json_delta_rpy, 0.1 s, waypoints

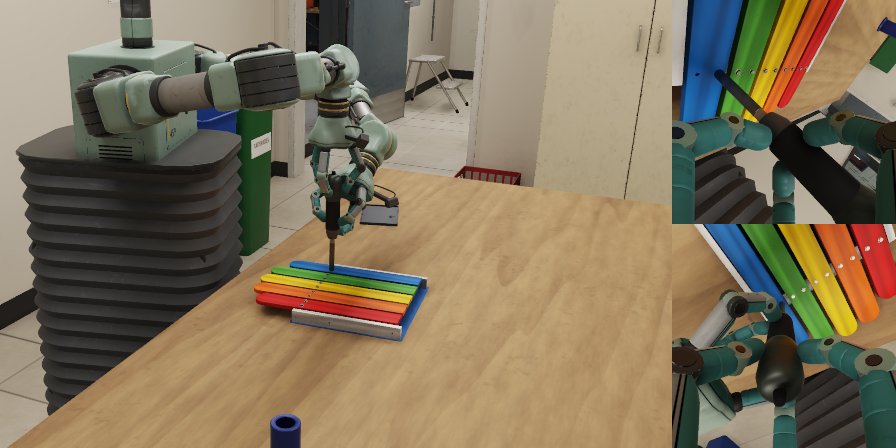R 445 -88 964, 0 -1 -100, -96 -27 0, 28, tips 0 -25 144, 18 10 143, -17 11 142. L 448 -85 883, -30 -75 -59, 70 -59 40, 29, tips 0 25 133, 18 -9 130, -19 -12 132. Base. Camera 623 -1558 1421, -11 94 -34, 99 12 2

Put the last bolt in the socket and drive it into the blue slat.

{"right": {"position": {"x": -0.6, "y": 0.2, "z": -5.1}, "rotation": {"roll": 0.3, "pitch": 0.0, "yaw": -0.1}, "grip": 0.10, "thumb": {"thumb_x": 0.0, "thumb_y": 15.9, "thumb_z": -6.9}, "index": {"index_x": -15.0, "index_y": -6.2, "index_z": -7.6}, "middle": {"middle_x": 12.0, "middle_y": -16.0, "middle_z": -9.0}}, "left": {"position": {"x": -0.3, "y": 0.1, "z": 0.6}, "rotation": {"roll": -0.1, "pitch": 0.2, "yaw": 0.1}, "grip": 0.10, "thumb": {"thumb_x": 0.0, "thumb_y": -7.1, "thumb_z": -4.0}, "index": {"index_x": -2.0, "index_y": -0.6, "index_z": 1.0}, "middle": {"middle_x": 4.0, "middle_y": 9.0, "middle_z": -5.8}}, "base": {"forward": 0.0, "left": 0.2, "turn_left": 0.0}}
